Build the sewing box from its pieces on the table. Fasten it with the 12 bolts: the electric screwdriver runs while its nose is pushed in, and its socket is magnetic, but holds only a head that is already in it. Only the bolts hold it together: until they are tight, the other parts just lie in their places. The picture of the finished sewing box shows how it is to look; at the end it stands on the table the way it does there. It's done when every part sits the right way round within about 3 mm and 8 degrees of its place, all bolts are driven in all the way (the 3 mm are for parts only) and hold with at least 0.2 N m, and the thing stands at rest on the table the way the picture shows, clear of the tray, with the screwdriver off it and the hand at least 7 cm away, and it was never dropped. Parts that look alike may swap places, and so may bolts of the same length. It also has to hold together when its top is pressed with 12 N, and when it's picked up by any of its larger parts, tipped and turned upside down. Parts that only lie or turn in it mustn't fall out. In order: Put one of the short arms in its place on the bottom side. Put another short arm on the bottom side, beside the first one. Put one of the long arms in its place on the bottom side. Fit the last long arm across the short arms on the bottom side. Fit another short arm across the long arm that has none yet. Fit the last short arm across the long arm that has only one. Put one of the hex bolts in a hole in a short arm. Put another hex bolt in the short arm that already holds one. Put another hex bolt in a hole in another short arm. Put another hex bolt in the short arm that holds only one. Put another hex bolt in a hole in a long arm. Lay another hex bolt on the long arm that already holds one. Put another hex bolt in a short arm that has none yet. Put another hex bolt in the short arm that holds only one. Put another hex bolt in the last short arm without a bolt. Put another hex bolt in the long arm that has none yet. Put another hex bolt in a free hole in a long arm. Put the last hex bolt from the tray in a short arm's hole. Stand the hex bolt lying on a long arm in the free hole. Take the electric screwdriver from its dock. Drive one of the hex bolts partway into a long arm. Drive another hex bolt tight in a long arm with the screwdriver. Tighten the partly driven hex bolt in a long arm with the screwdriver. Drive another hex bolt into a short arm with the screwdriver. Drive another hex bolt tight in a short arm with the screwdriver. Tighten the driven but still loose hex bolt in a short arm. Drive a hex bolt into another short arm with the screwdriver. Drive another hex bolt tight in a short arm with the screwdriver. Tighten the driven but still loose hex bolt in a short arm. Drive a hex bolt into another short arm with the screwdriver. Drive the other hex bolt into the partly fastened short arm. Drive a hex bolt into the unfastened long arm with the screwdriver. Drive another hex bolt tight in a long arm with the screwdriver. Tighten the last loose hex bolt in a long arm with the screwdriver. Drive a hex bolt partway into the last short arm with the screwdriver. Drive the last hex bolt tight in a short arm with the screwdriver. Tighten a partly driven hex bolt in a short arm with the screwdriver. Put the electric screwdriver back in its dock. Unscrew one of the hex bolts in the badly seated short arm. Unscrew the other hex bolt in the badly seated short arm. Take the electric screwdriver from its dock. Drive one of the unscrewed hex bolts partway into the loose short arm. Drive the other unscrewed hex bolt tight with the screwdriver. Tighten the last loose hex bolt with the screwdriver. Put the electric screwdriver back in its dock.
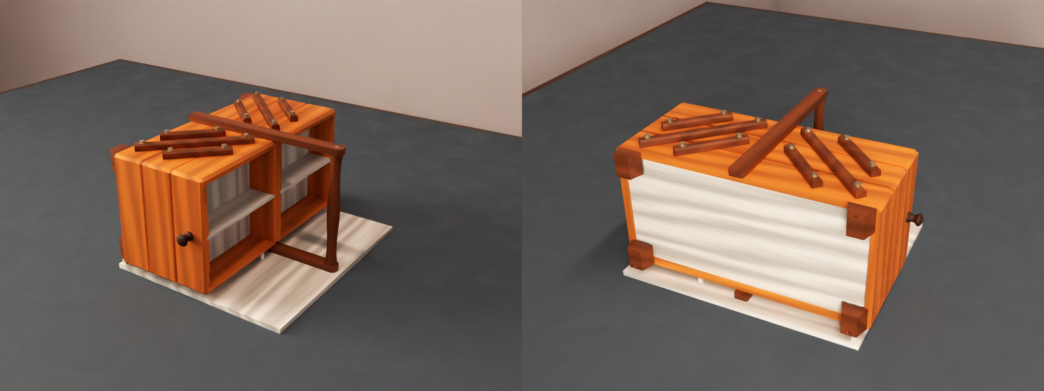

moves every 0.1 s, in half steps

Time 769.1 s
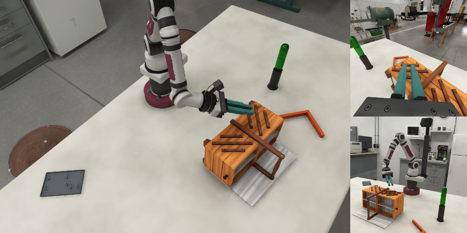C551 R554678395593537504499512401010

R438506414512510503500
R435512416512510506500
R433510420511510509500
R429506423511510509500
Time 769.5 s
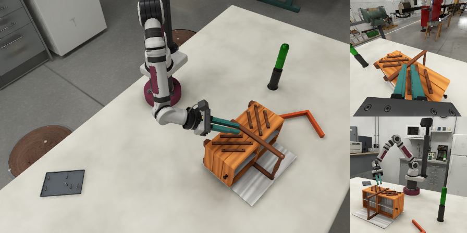C551 R542679380591541502493520402010

R424506429511508512500
R419508435512508513500
R416512438511510515500
R412516440510510517500
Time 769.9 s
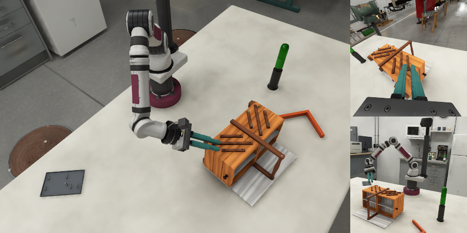C551 R522681364587550500484528405010

R409520445510512517500
R406522452511512519500
R405522457512512521500
R405522460511514522500
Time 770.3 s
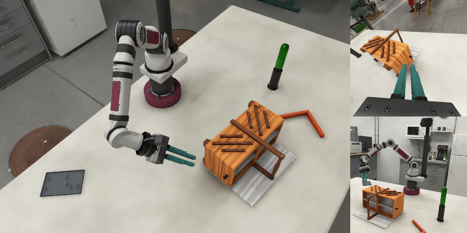C551 R502686353579562498472533410010

R401520465512514523500
R400520471512516523500
R401518475514518522500
R403516479515518524500
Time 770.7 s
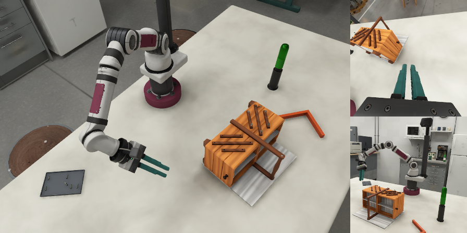C551 R480689347567574496456536417010

R401520483516518525500
R398522485514520527500
R397524491515522524500
R398528495515524524500
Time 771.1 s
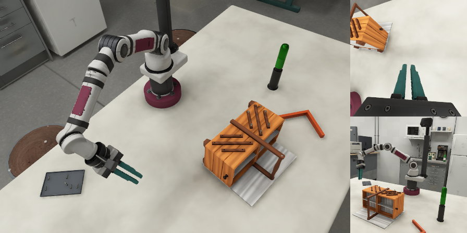C551 R458694345553585496439535430010

R397528501516524525500
R393528506516524525500
R394530510516526525500
R397534518518528524500
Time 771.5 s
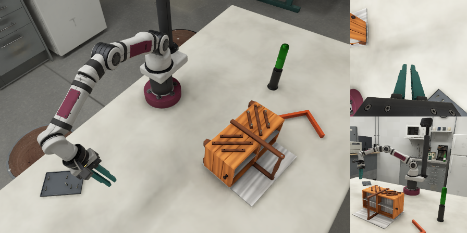C551 R436700346537593499421531447010

R398532522518528524500
R400528525518528524500
R402526529518530524500
R403528530518530524500
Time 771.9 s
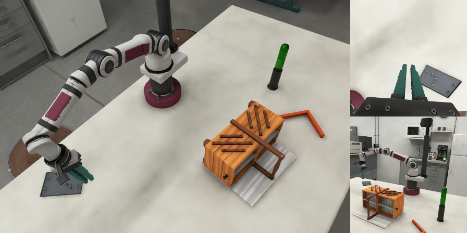C551 R414706352521598504407522469010

R406530531518530524500
R409532534518530524500
R417538538516528523500
R423546541515528521500
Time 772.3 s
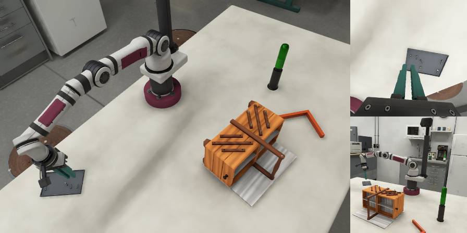C551 R398712359509599512401510490010

R435548537513522518500
R451544531508516514500
R471536518504510509500
R486524508504506505500
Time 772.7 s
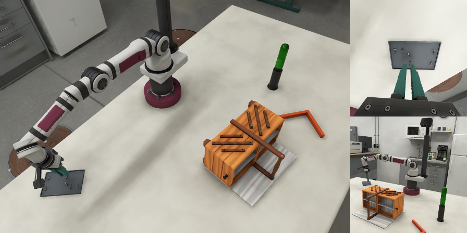C551 R386721365501598518400501504010

R494514502
hold
hold
hold
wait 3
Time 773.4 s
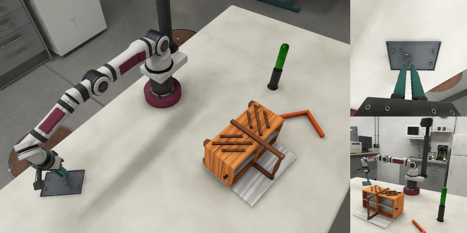C551 R386722365501598519400500504010

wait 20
R500506500
R500516500
R500522500500502500500
R500524500
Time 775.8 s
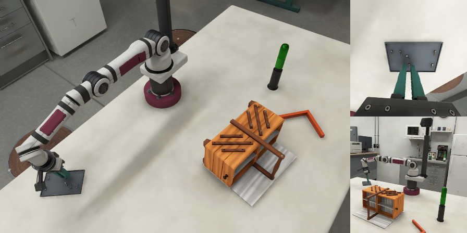C551 R386725366501598519400500505010

R500520500
R499512498
R499506498
R500504500
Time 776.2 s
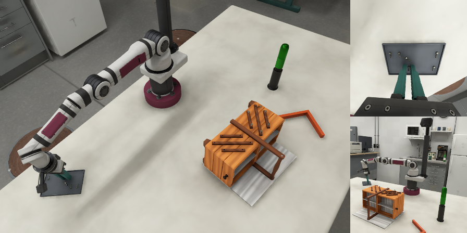C551 R386728365501598519400500505010

hold
R500504500500500500496
hold
hold
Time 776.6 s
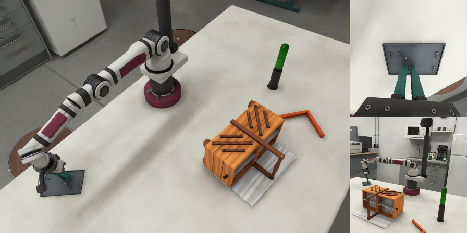C551 R386728365501598519400500505006

R500504500500500500497
hold
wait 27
R501502502
R500500500
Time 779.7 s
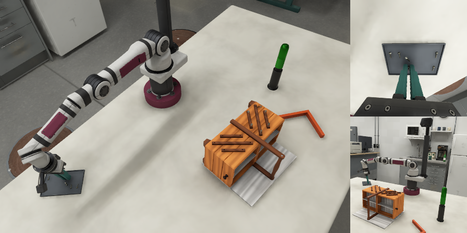C551 R386728365501598519400500505006

R502492499
R505478496500498500500
R515466489498494497500
R528456480495488494500
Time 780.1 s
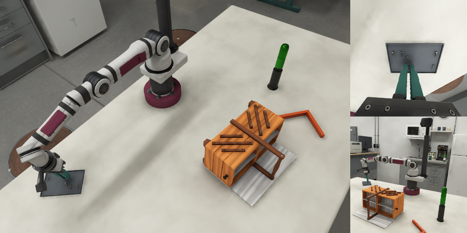C551 R387724364501598518400501503006

R548448470493482490500
R565444463491474487500
R578446458488470484500
R587452457488466479500
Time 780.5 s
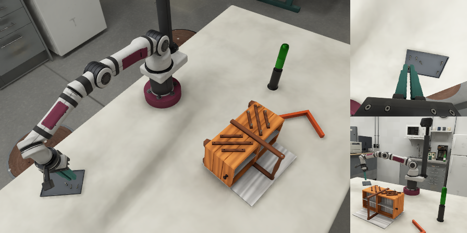C551 R400713357507599512401509485006

R593456455486464478500
R595460454486464478500
R596462455486464478500
R594462459486464478500
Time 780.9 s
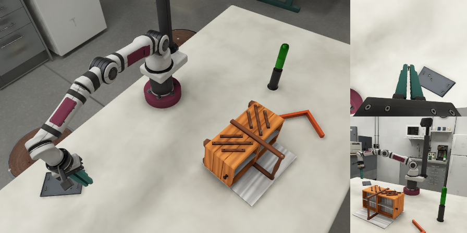C551 R420704347519598506411520459006

R594464466485462479500
R599468470484462477500
R606470475485462476500
R606470483487464475500
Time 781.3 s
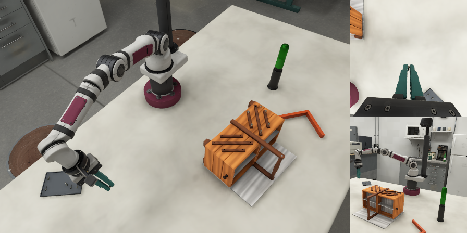C551 R441697341533594503430527434006

R605472488487464475500
R605472491485462476500
R605472495484462475500
R606474500486464473500
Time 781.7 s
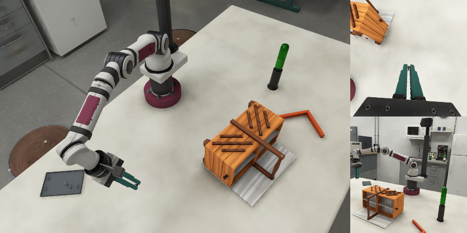C551 R464691339547588505456529415006

R608474506486464473500
R610474512487464472500
R611474516486466471500
R609476518486466471500
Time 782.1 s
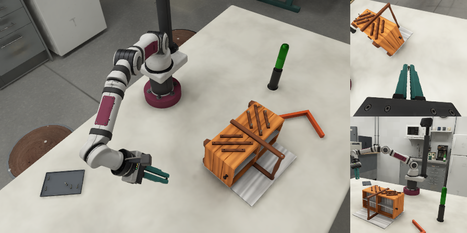C551 R487685341561578511485525404006

R608478523488466469500
R608480530489468468500
R606482534489470468500
R604480538489470468500
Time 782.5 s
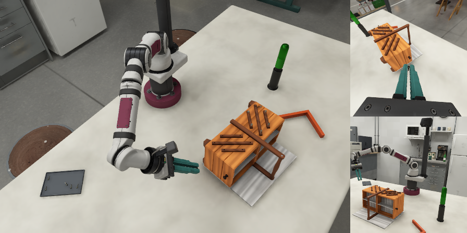C551 R507681346572567519509518402006

R599482542491470467500
R596486544494472467500
R591494548497474468500
R588504550498478467500
